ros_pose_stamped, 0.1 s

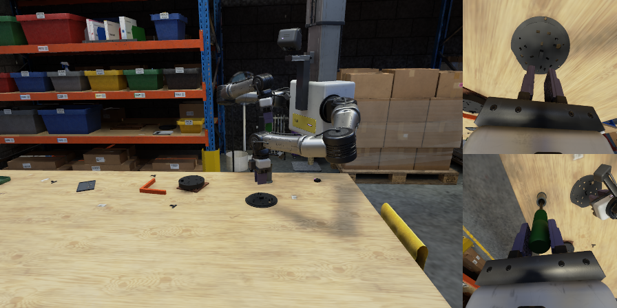R 314 51 314, -14 8 -99, 50 87 0, 30. L 437 222 96, 0 0 -100, 8 100 0, 20. Base. Camera 937 1258 583, -32 -90 -31, -94 35 -3
right_pose: {position: {x: 0.3141, y: 0.0514, z: 0.3143}, orientation: {x: -0.256, y: -0.963, z: -0.022, w: 0.078}}
right_gripper: {position: 0.0301}
left_pose: {position: {x: 0.4370, y: 0.2220, z: 0.0957}, orientation: {x: -0.040, y: -0.999, z: 0.000, w: 0.000}}
left_gripper: {position: 0.0203}
base: {forward: 0.0000, left: 0.0000, turn_left: 0.000}

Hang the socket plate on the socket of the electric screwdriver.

right_pose: {position: {x: 0.3143, y: 0.0514, z: 0.3151}, orientation: {x: -0.256, y: -0.963, z: -0.022, w: 0.078}}
right_gripper: {position: 0.0004}
left_pose: {position: {x: 0.4359, y: 0.2225, z: 0.0622}, orientation: {x: -0.044, y: -0.999, z: 0.000, w: 0.000}}
base: {forward: 0.0000, left: 0.0001, turn_left: 0.000}
